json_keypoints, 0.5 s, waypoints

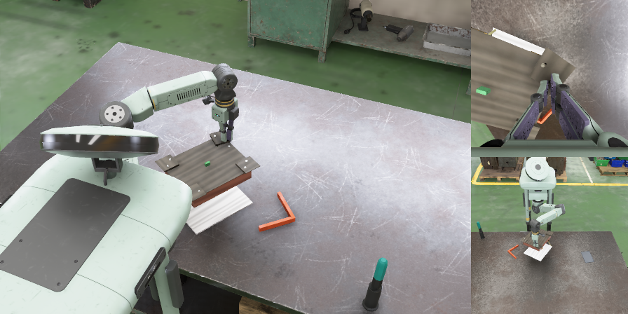R 749 -18 211, -1 1 -100, 98 -19 -1, 4. Base. Camera -530 -610 1448, 67 29 -69, 39 -92 -1
{"arm": {"points": [750.2, -19.2, 331.4, 737.6, -15.5, 211.5, 761.3, -20.0, 211.3]}, "base": [0.0, 0.0, 0.000]}

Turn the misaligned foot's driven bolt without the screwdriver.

{"arm": {"points": [751.2, -18.9, 331.3, 739.9, -15.5, 211.5, 760.0, -19.4, 211.2]}, "base": [-0.1, -0.1, 0.000]}
